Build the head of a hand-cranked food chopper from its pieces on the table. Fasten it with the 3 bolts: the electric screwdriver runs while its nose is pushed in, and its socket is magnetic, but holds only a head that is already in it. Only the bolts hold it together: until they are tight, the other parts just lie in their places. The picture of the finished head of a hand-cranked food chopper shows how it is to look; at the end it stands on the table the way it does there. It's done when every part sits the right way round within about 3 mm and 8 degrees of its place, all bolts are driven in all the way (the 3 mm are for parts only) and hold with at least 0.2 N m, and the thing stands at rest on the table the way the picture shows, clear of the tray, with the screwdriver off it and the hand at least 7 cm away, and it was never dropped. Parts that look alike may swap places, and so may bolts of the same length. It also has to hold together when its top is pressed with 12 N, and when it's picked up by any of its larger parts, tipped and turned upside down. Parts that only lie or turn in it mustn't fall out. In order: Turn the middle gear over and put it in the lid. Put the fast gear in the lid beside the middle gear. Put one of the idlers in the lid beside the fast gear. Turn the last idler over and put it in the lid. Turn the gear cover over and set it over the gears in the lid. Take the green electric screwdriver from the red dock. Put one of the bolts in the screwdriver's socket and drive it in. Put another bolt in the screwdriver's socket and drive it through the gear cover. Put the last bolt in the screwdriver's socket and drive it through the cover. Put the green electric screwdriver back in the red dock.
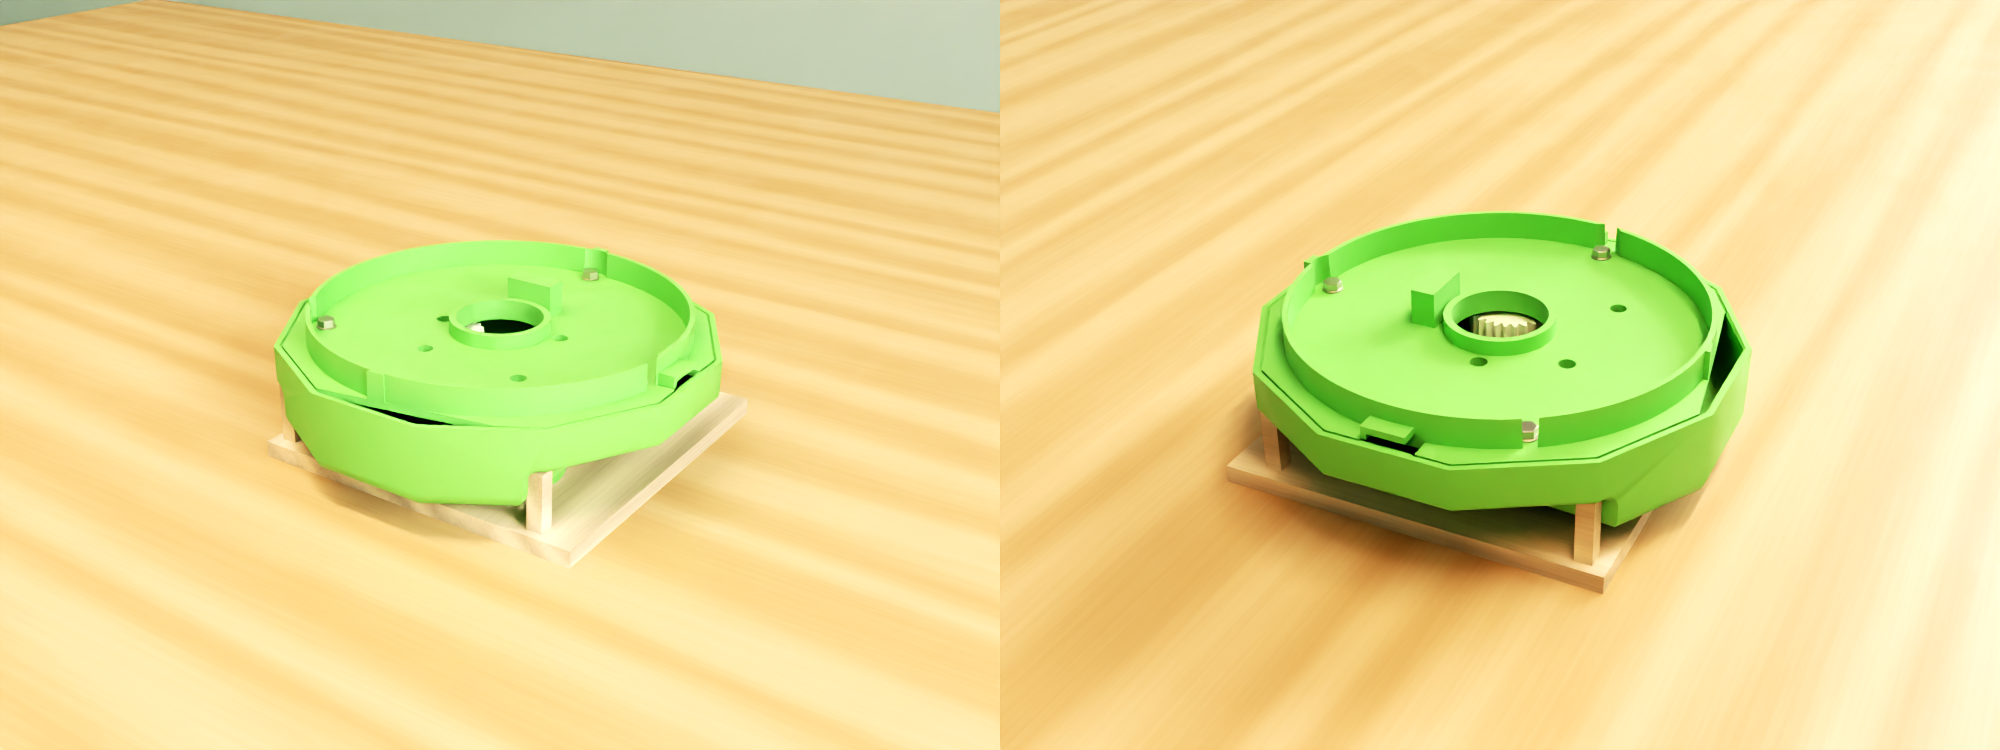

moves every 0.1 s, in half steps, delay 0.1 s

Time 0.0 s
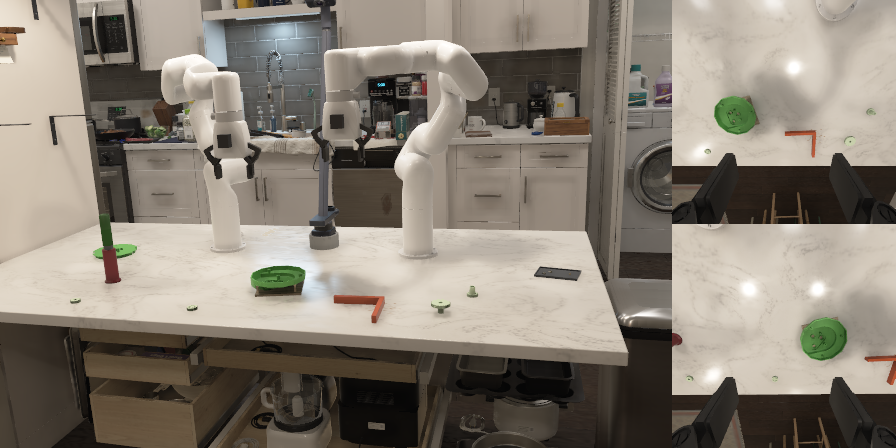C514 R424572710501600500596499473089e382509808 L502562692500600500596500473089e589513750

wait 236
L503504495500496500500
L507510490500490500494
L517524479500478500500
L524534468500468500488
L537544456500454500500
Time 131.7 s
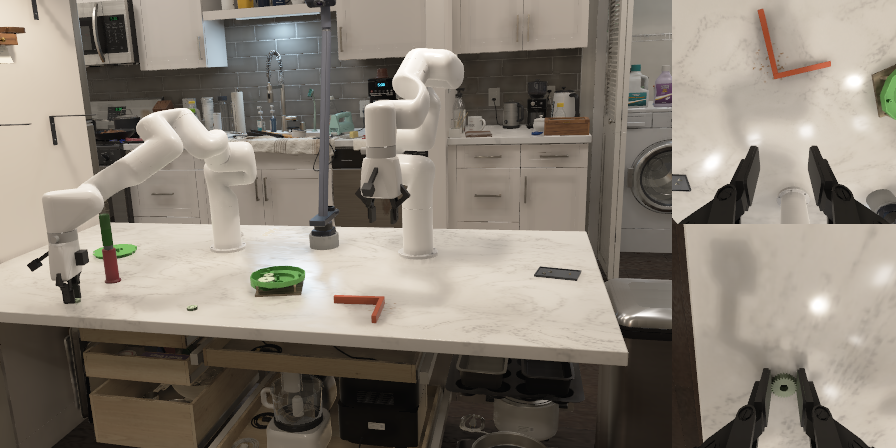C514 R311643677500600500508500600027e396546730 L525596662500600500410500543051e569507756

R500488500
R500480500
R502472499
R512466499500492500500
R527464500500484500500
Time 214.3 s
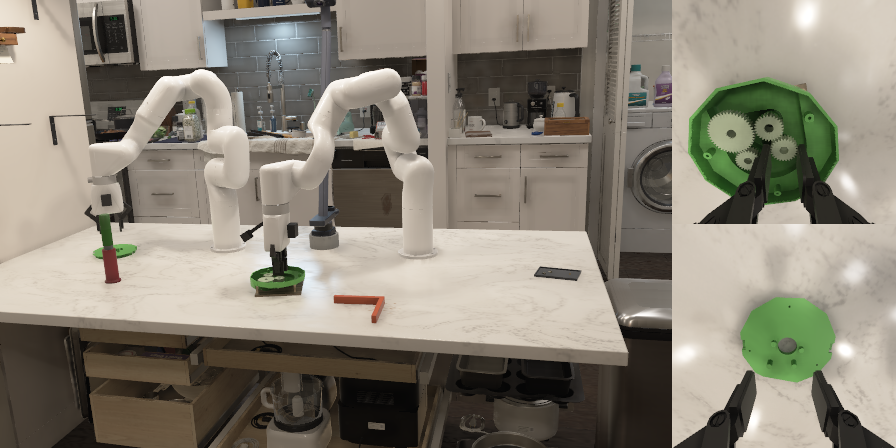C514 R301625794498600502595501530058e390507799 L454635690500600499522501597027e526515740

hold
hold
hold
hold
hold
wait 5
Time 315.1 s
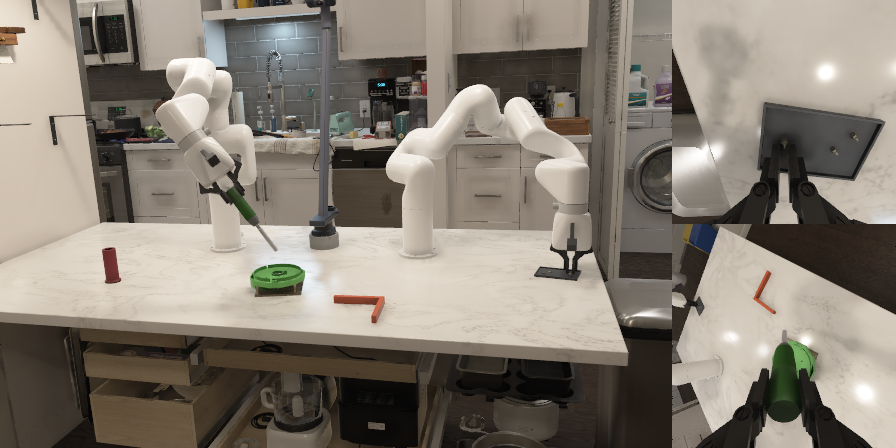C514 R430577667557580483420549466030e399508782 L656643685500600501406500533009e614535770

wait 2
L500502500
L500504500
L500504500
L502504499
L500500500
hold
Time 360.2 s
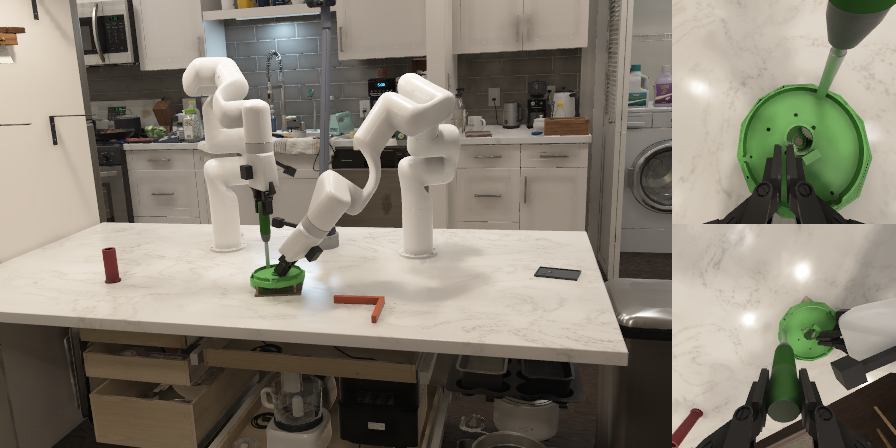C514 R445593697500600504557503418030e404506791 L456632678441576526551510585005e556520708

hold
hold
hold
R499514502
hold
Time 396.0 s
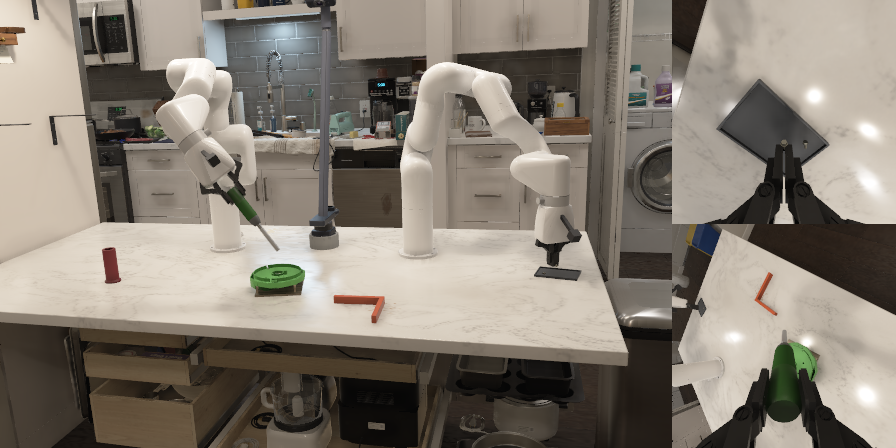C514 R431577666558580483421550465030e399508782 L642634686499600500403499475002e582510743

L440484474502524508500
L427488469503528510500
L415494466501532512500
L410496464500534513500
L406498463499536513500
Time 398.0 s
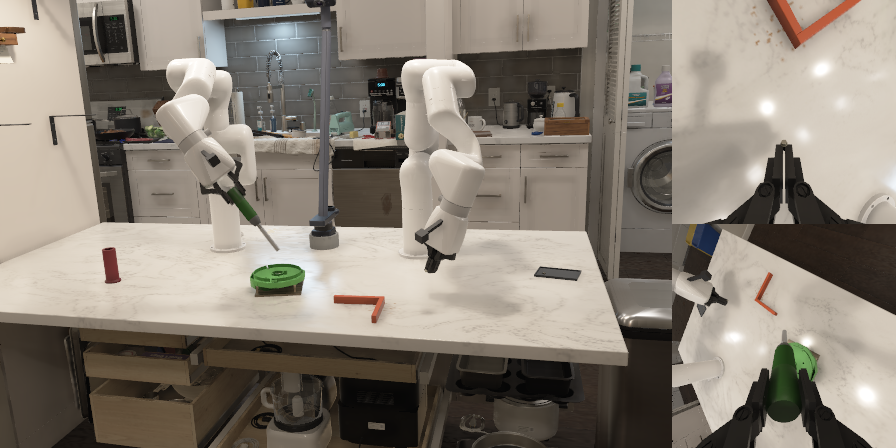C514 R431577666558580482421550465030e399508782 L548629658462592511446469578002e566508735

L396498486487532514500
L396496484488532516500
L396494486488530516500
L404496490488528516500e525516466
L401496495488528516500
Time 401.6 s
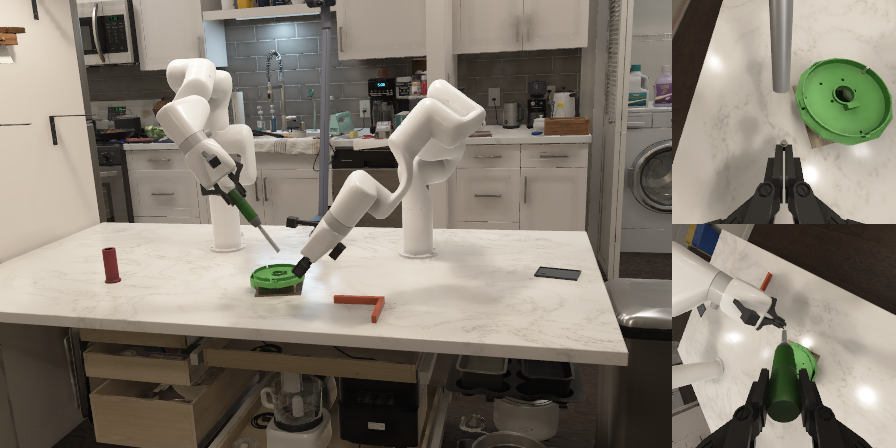C514 R433579666558580483421550465030e400508781 L469626656438576517527500596002e575527702

R519524494
R519528494
R518526497
R512516497
R508508498
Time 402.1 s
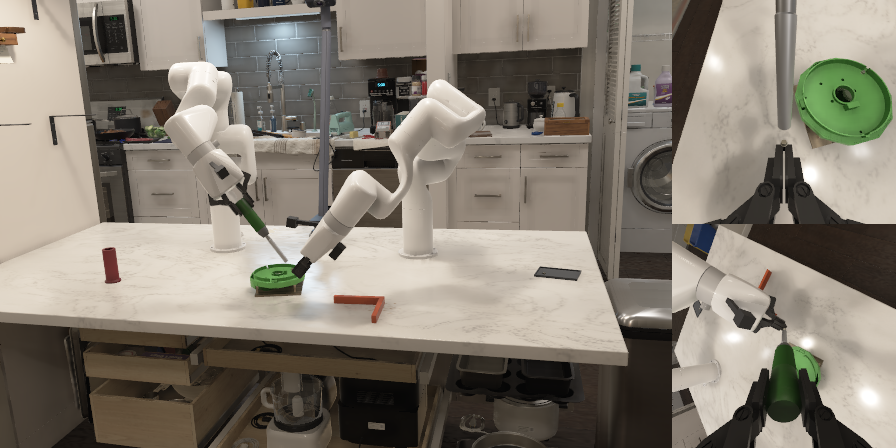C514 R436585665558580482421550465030e400508778 L469626656438576517527500596002e575527702

R506506498
hold
hold
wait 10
R501502502
R502504501
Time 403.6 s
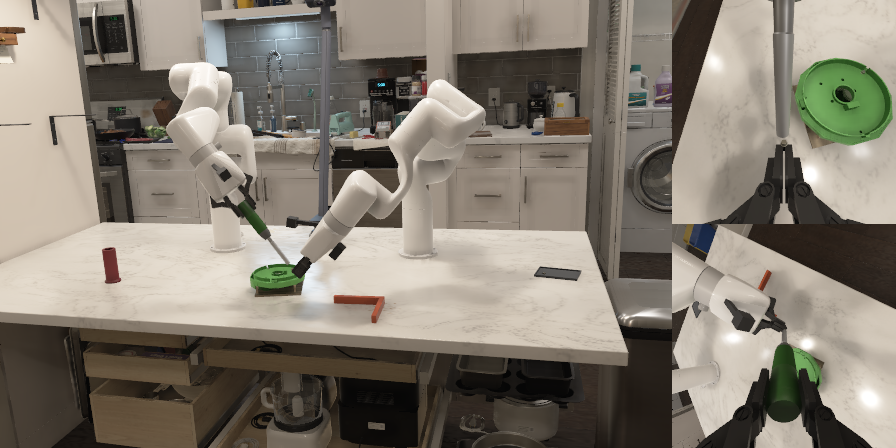C514 R437586665558580482421550465030e400509778 L469626656438576517527500596002e575527702

R504506501
R504506499
R504510501
R504508501 L500498500
R506506500
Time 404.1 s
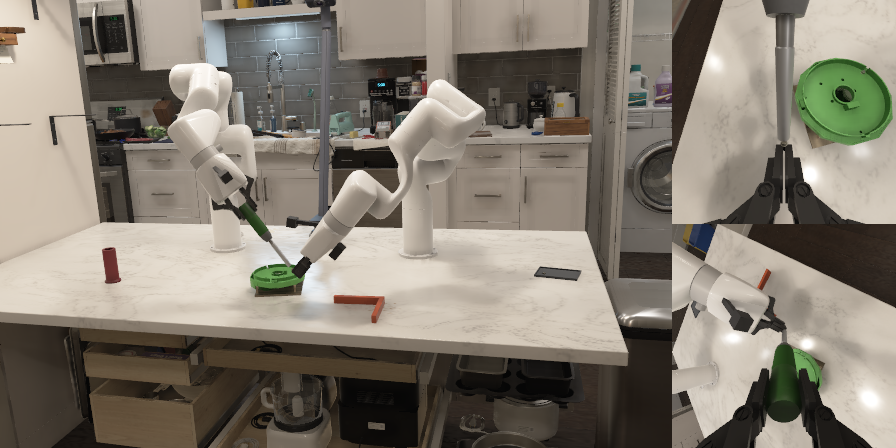C514 R438588665558579483421550465030e401509777 L469626656438576517527500596002e575527702

R502502499
R500502500
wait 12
R502500499
hold
R502502499
hold
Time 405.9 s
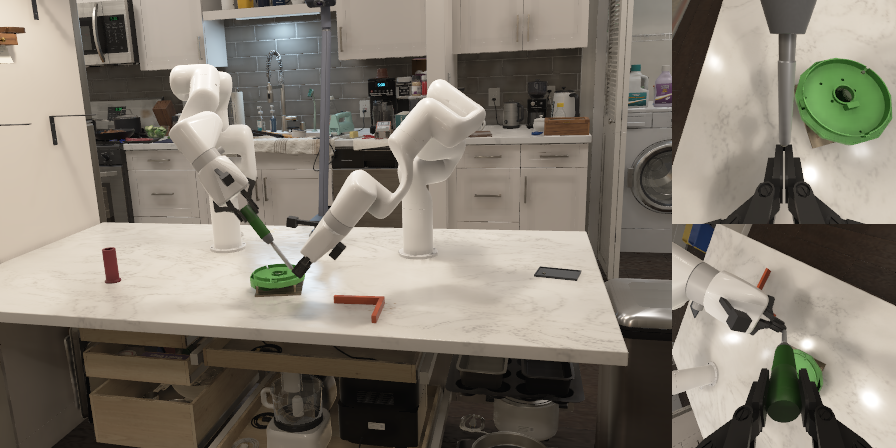C514 R439589665558580482421550465030e401509777 L470626656438576517527500596002e575527702

hold
R501500498
R503500495
hold
R501500498
R500500500
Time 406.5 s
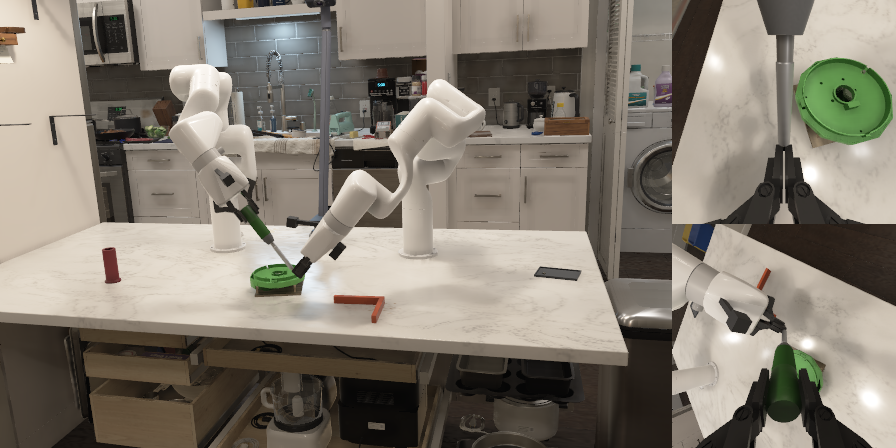C514 R439589664558580483421550465030e401509776 L470626655438577517527500596002e575527703

R501500502
hold
hold
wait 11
R500500500504506499500
R500500500517524495500
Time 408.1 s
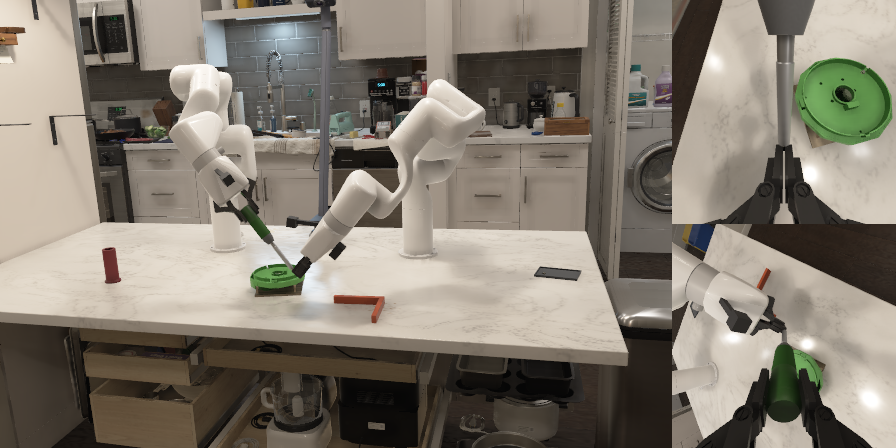C514 R439589664558580483420551467030e401509776 L469626656438577517527500596002e575527702

R500500500529542492500
R502500499535550490500
R502500499535550490500
R499498498536550489500 L502500499500500500500
R499500498533544491500
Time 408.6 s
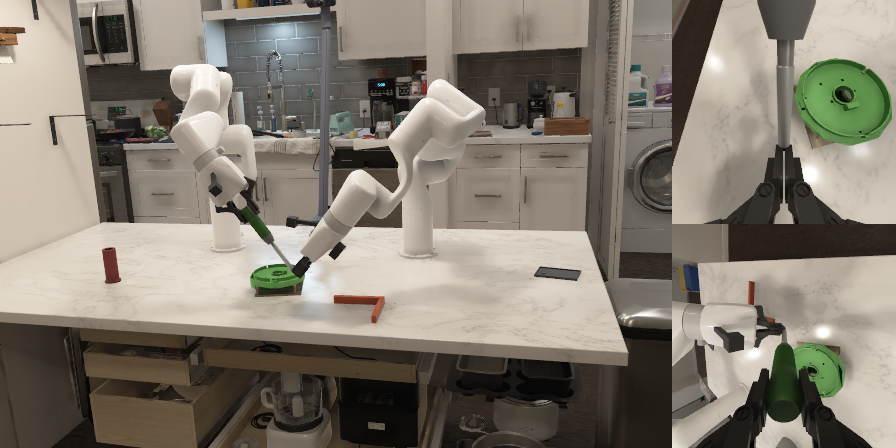C514 R439589664557580482422560517030e401509776 L469626656438576518527500596002e575527702

R500498500519528494500
R500498500
L500500500
hold
hold
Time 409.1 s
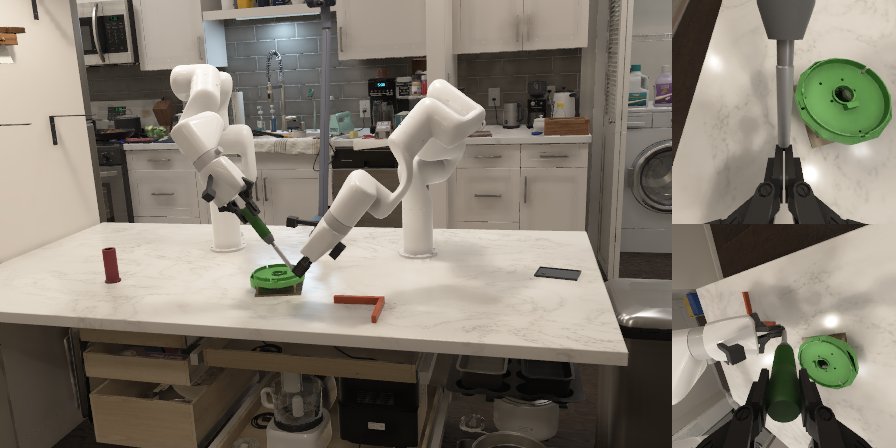C514 R439589664557580482426560531030e401509776 L469626656438577517527500596002e575527703

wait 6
L498500501
L498500501500500500514
L498500501500500500503
hold
hold
hold
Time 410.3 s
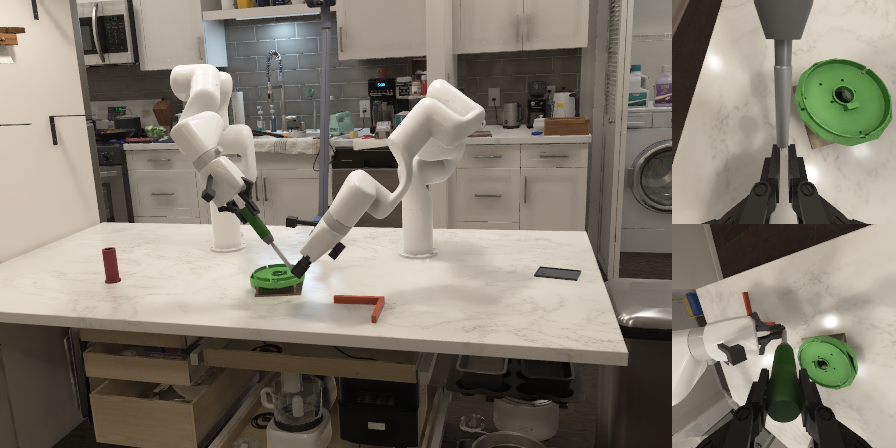C514 R439589664557580482426560531030e401509776 L469626656438577517527500596008e575527702

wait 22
R496496501 L502498499
R494490502 L504496499
R490480503498498501500 L506492498
R491472505499496504500 L506490500
R495468506497492511500 L508488506501500502500
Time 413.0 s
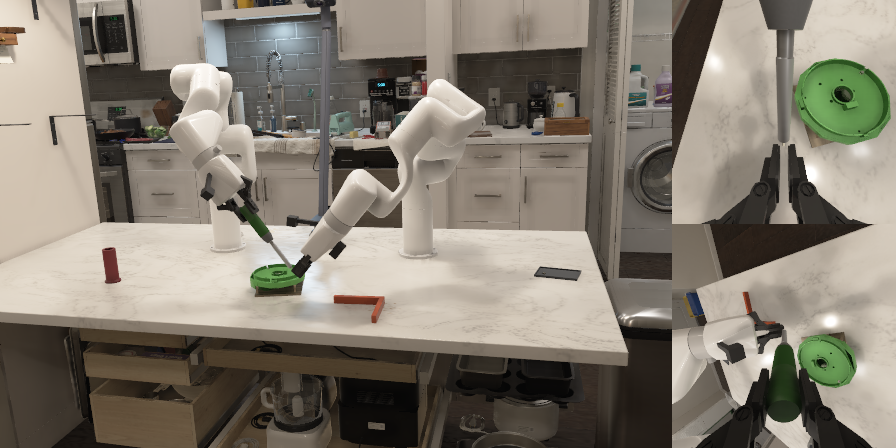C514 R438586665556581482425559530030e401508778 L470625656438577517527500596008e576526704

R504468507497486520500 L509490516499502504500
R515468510496478528500 L506490527498500507500
R523474514494472537500 L501494539499500511503
R527486515495468541500 L495500554498502513503
R529494514498464542500 L495504562498500515503e538514503
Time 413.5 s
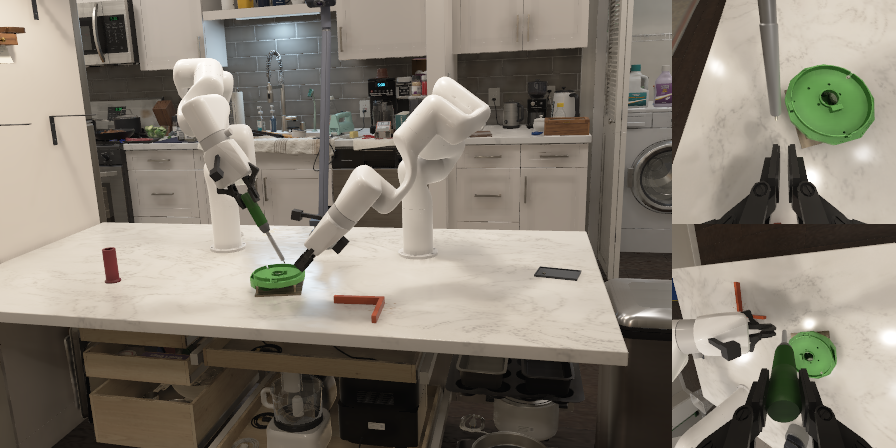C514 R441580668538591488409540514030e402508779 L471623662434573517527502596011e582526706

R531500514501462546500 L490504572497502518496
R531506514500464544500 L490504565496500516500
R528514511502468535500 L486506558498500515500
R519520507503476526500 L478506548497500511500
R512524505503486516500 L480514537498500509500
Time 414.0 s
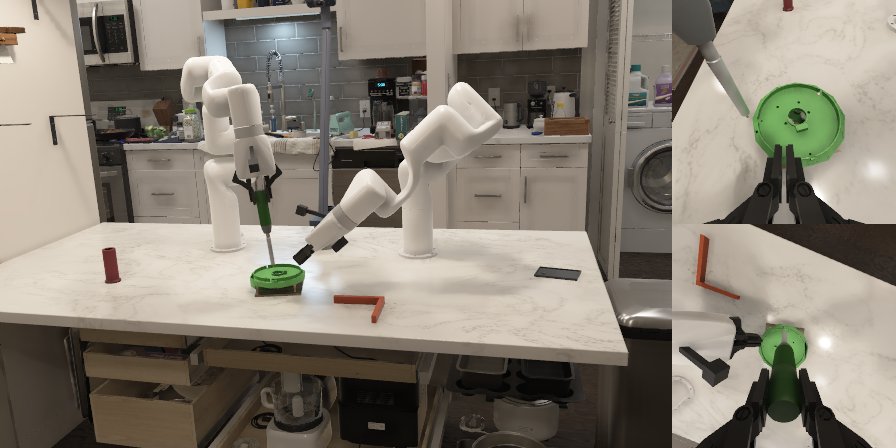C514 R448582671504600496401504483030e406510773 L468624679424563515527509596004e591533704

R509520504500492508500 L475512528
R502514499 L479516514501500502500
R501512502 L479512508
L488510501
L492506502
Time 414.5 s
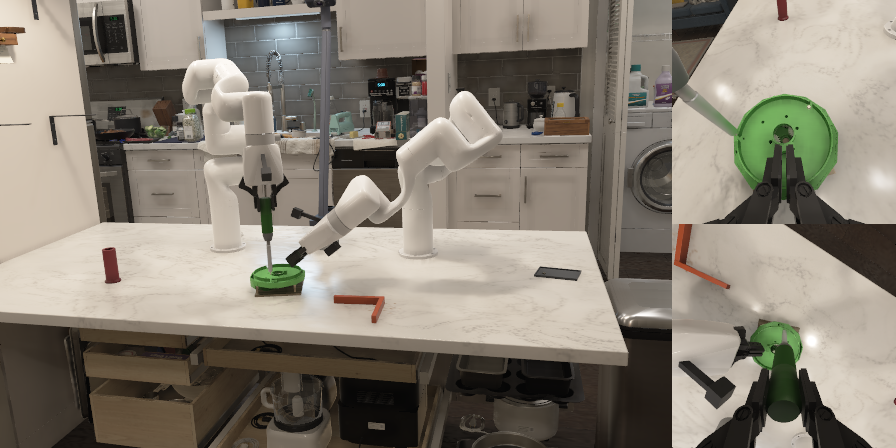C514 R449586671501600496402500480030e407511771 L463627683423562515527510596004e588537698

hold
R500498500
L500500500
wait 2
Le494496502
Le487486504
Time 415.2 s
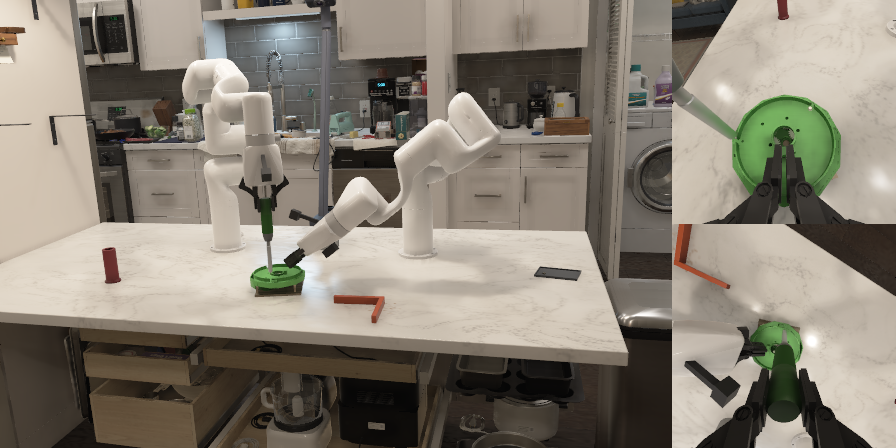C514 R449586671501600496402500480030e407511772 L462628683423562515527510596004e587537698

Le479478508
Le474474510
L499500498500500500500e470470513
Le464462519
L500500500e455454525
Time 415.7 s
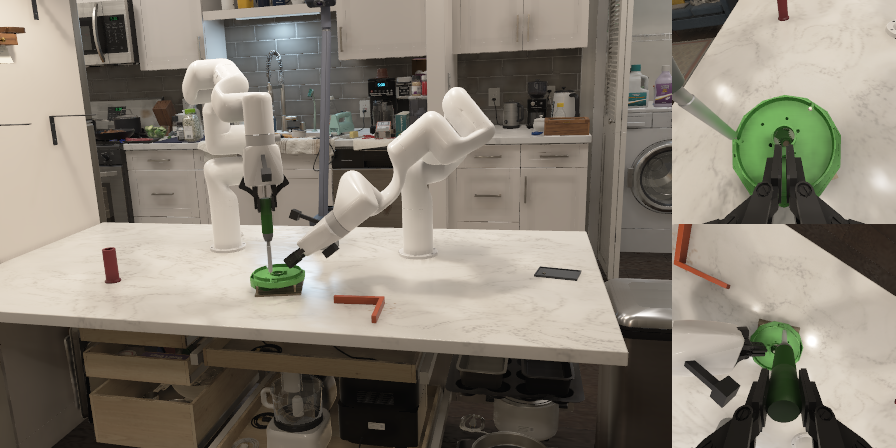C514 R449586671501600496402500480030e407511771 L462628683422561515527510596004e581531701

Le446448536
Le437442548
L500500500e425440557
Le422446562
Le423454564
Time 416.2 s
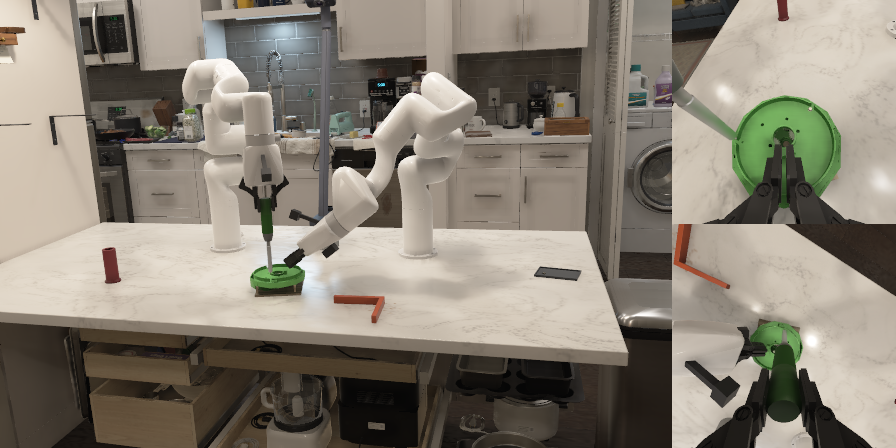C514 R449586671501600496402500480030e407511771 L462628683422561515527510596004e565517713

Le431466557
Le440476551
Le452484541
L500498500
hold
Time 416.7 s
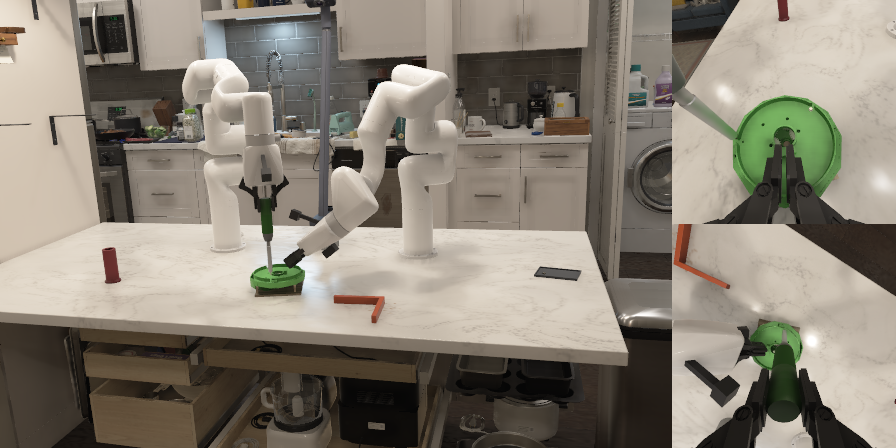C514 R449586671501600496402500480030e407511771 L462628683422561515527510596004e552512724

hold
R500498500
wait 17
L500502500
L500506500
L500510500
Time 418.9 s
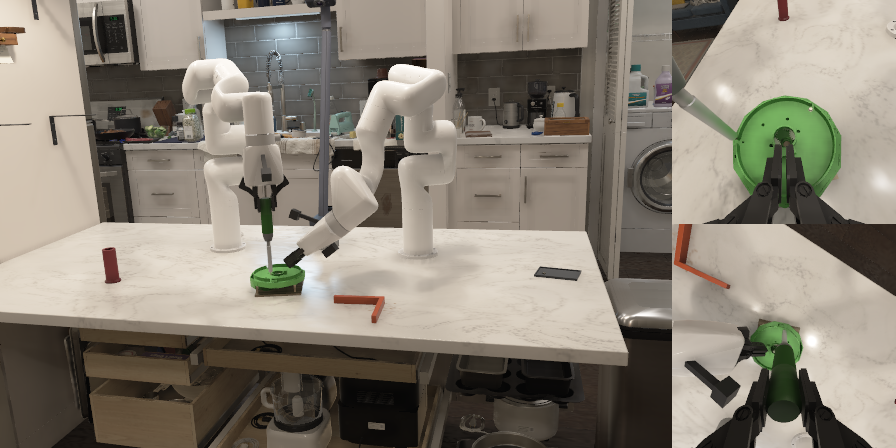C514 R449586671501600496402500480030e407511772 L462628683422561515527510596004e552512723

L500512500e509508481
L501512502
L501512502e512510478
L501510502
hold
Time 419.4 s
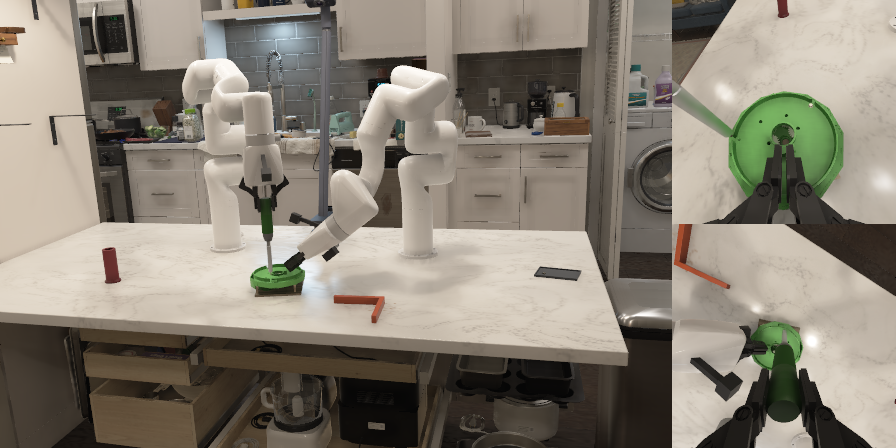C514 R449586671501600496402500480030e407511772 L462631684422561515527510596004e554514718

L499502498
L499502498
L500502500
hold
hold
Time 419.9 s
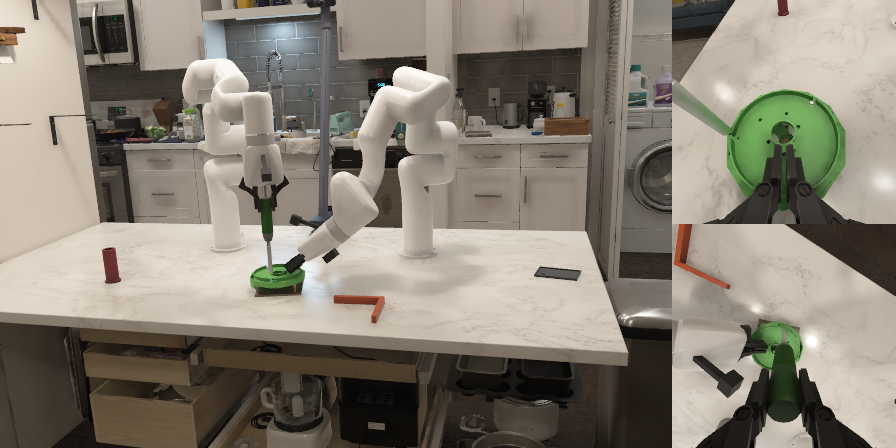C514 R449586671501600496402500480030e407511772 L462632683422561515527510596004e554514718

hold
L500502500
L500504500
L500506500
L500508500
L500510500
L500508500
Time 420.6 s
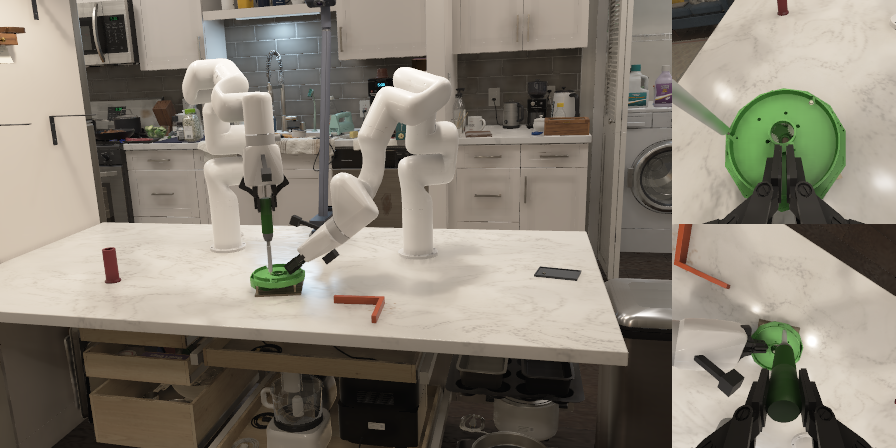C514 R449586671501600496402500480030e407511772 L462632683422561515527510596005e554515717

hold
L500506500
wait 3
Le556530448
hold
hold
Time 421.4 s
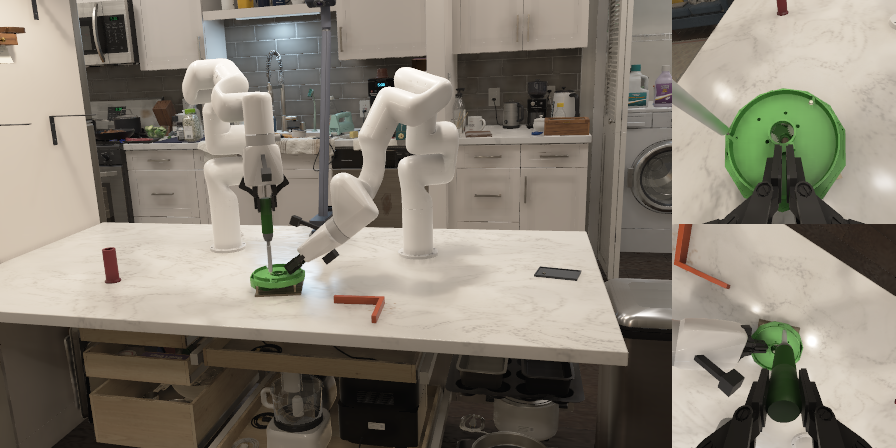C514 R449586671501600496402500480030e407511772 L462632684422561516527510596004e561518711

hold
L500506500
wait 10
R500500500
R501504502
R501508502
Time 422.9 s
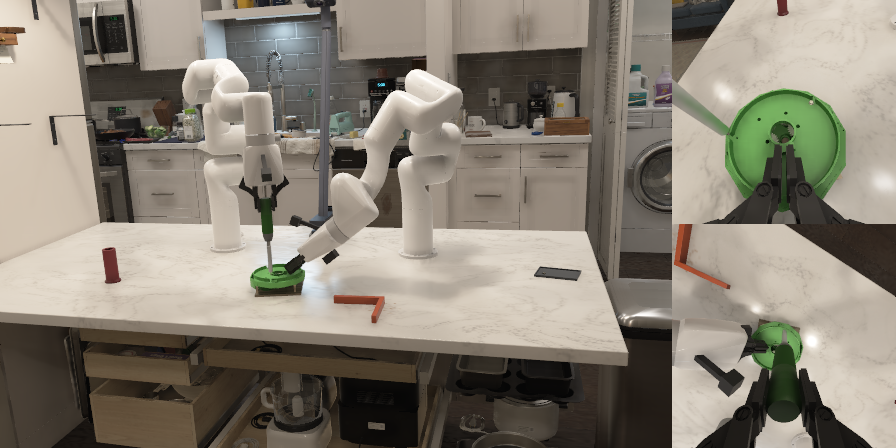C514 R449586671501600496402500480030e407511771 L462632683422561515527510596004e561518711

R501508502
R500508500
R500510500
R500510500
R501508502
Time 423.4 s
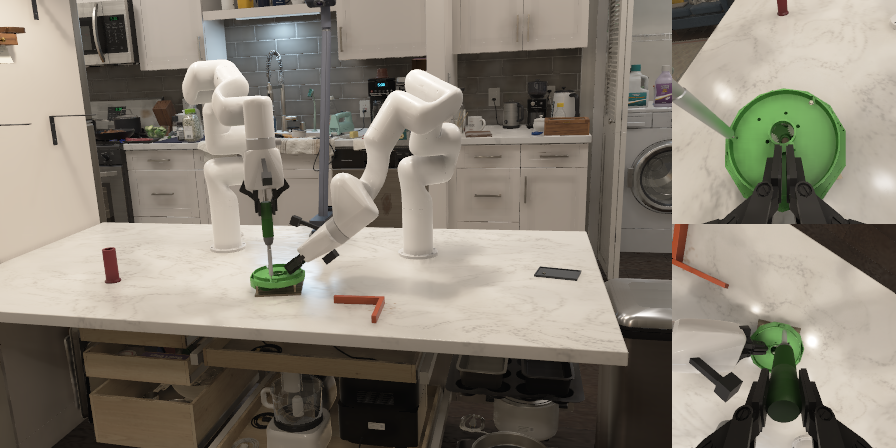C514 R449589672501600496402500480030e407511771 L462632683422561515527510596004e561518711

hold
R500500500
hold
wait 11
R500496500
hold
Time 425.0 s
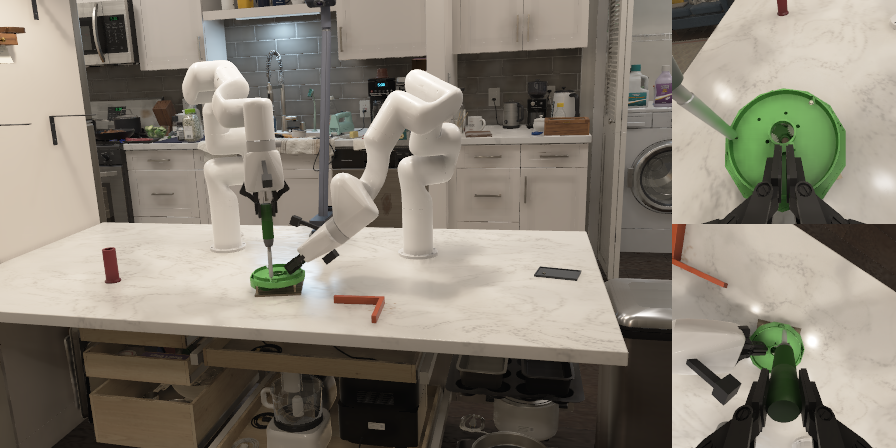C514 R449590672501600496402500480030e407511771 L462632683422561515527510596004e561518711

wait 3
R500500500
hold
R500502500
R500502500
R500504500
hold
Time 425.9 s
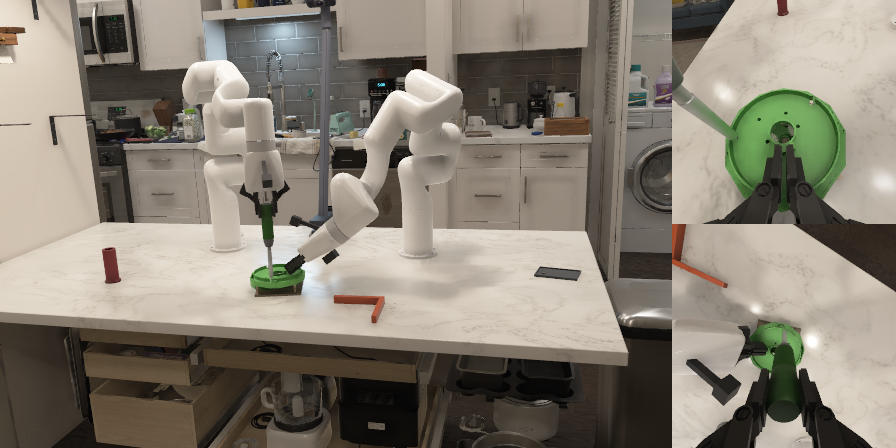C514 R449590672501600496402500480030e407511771 L462632683422561515527510596004e561518711

R500502500
R500504500
hold
hold
hold
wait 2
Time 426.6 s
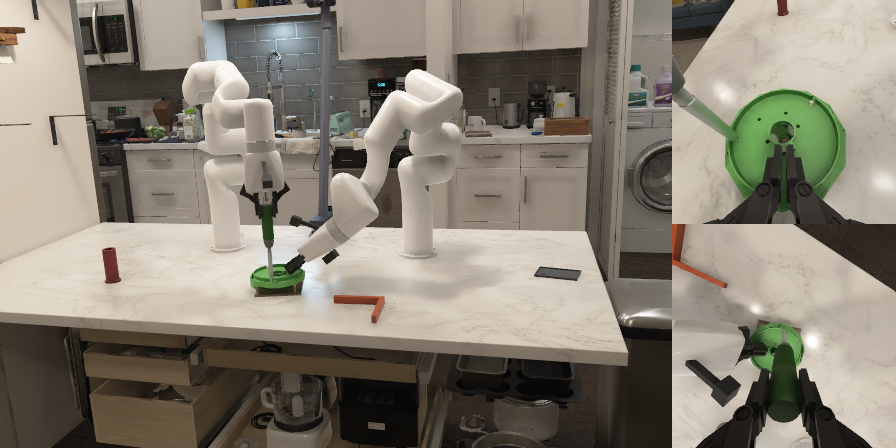C514 R449590672501600496402500480030e407511771 L462632683422561515527510596004e561518711

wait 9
R498502501
R496502499
hold
R495502497
hold
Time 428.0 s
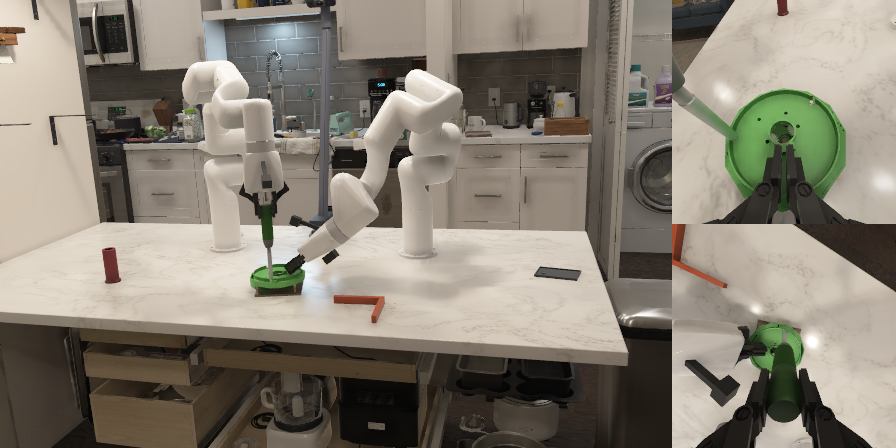C514 R449590672501600496402501480030e407511771 L462632683422561515527510596004e561518711

hold
R500500500
R502500501
hold
hold
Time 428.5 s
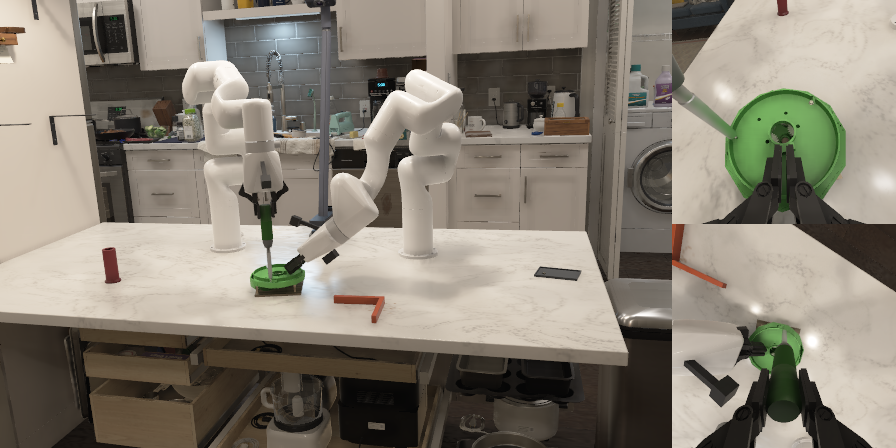C514 R449590672501600496402500480030e407511771 L462632683422561515527510596004e561518711

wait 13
R502500501
R504500501
hold
R502500499
hold
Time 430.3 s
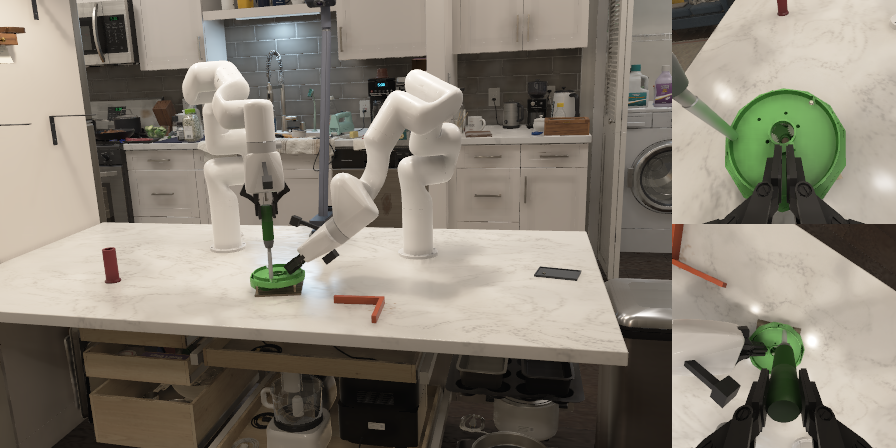C514 R449591672501600496402500480030e407511771 L462632683422561515527510596004e561518711

R500500500
R498500499
R498502499
hold
R500500500
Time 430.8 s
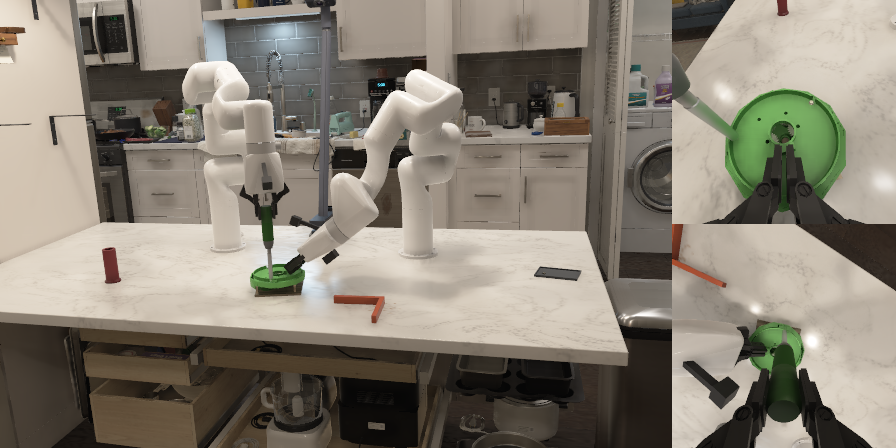C514 R449591672501600496402500480030e407511771 L462632683422561515527510596004e561518711

hold
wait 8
R500500500
R500504500
R500510500
R500514500
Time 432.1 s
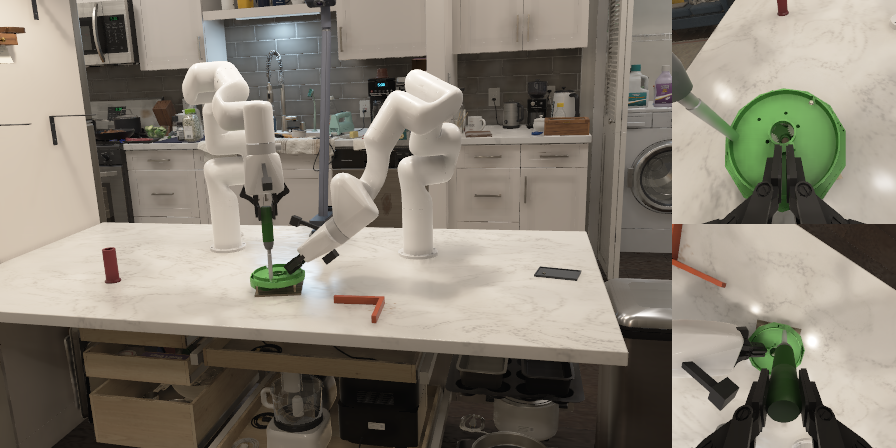C514 R449591672501600496402500480030e407511771 L462632683422561515527510596004e561518711

R500518500
hold
R500516500
hold
R499516502
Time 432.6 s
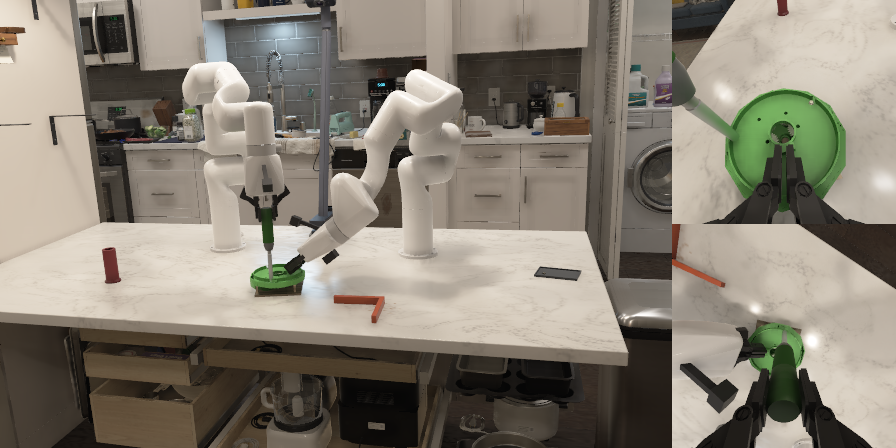C514 R449592671501600496402500480030e408511770 L462632683422561515527510596004e561518711

R499516502
hold
hold
R499518502
hold
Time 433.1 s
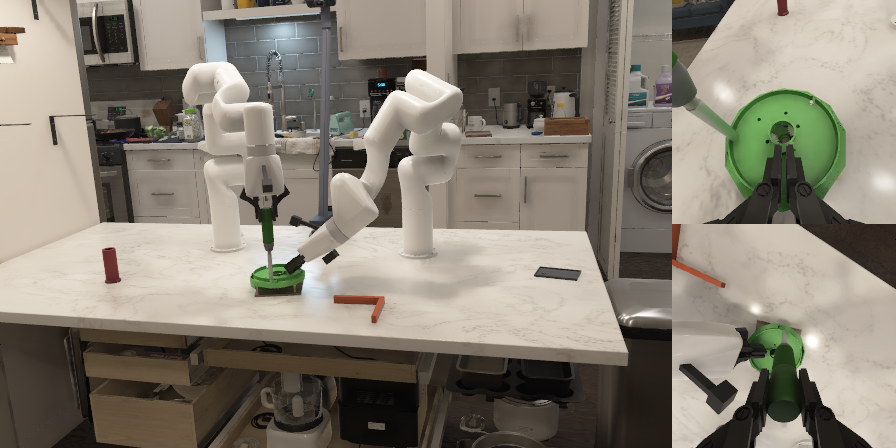C514 R449593671501600496402500480030e407511770 L462632683422561515527510596004e561518711

hold
R499518502
hold
L500504500
R499518502
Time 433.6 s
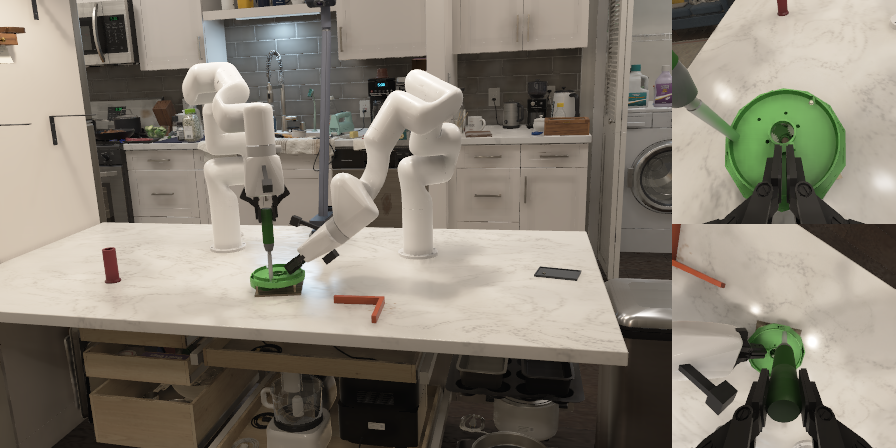C514 R449593671501600496402500480030e407511770 L462632683422561515527510596004e561518711

L500506500
R499518502
hold
R499520502
hold
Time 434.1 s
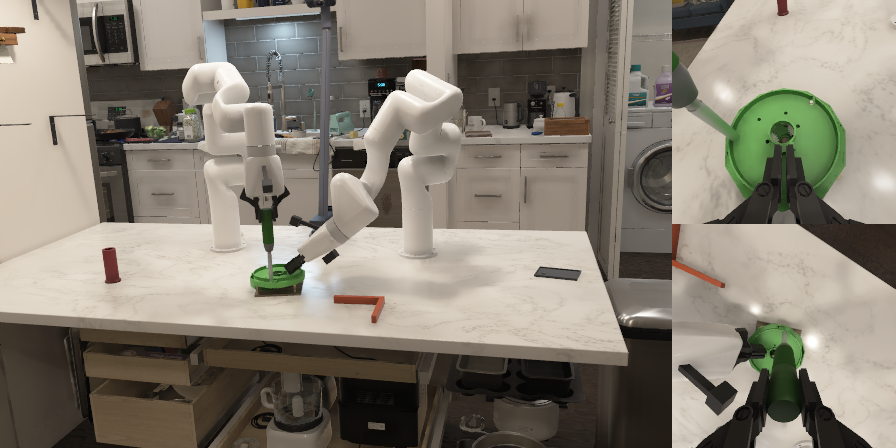C514 R449593671501600496402500480030e407511770 L462632683422561515527510596004e561518711

hold
R499518502
hold
hold
hold
